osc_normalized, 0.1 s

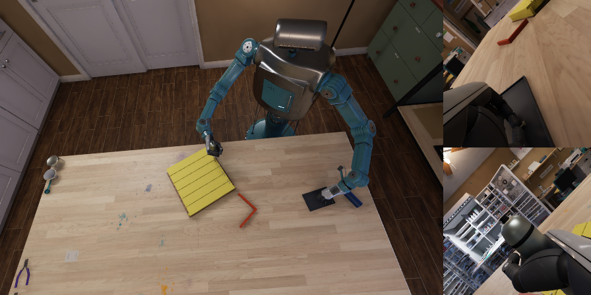R 628 -13 201, -20 98 -2, 98 20 -3, 0, tips 35 64 103, 20 38 68, 5 37 67. L 442 513 -3, 5 -2 -100, -91 41 -6, 0, tips 18 -40 105, 19 -54 106, 7 -45 63. Base. Camera 955 301 1157, -32 -32 -89, -62 78 -6

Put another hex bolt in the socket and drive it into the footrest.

[0.002, 0.002, 0.022, -0.003, -0.006, 0.000, 1.00, 0.000, 0.000, 0.000, 0.000, 0.000, 0.000, 0.000, 0.000, 0.000, 0.000, 0.000, 0.022, 0.000, 0.000, 0.000, 1.00, 0.000, 0.000, 0.000, 0.000, 0.000, 0.000, 0.000, 0.000, 0.000, 0.000, 0.000, 0.000]
